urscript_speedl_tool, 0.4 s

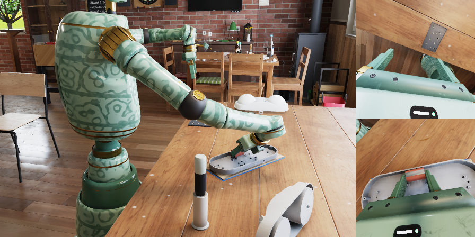R 228 506 1079, -38 70 60, 84 -2 54, 47. L 76 295 1601, 14 99 4, -10 5 -99, 110. Base. Camera 542, -1 32 95, 100 2 0

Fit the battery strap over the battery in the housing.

speedl(in_tool([0.001, 0.001, -0.001, 0.00, 0.00, 0.00]), a=5) # right
rq_move(110) # right
speedl(in_tool([0.000, 0.000, 0.000, 0.00, 0.00, 0.00]), a=5) # left
rq_move(0) # left
set_base([0.000, 0.000, 0.000])
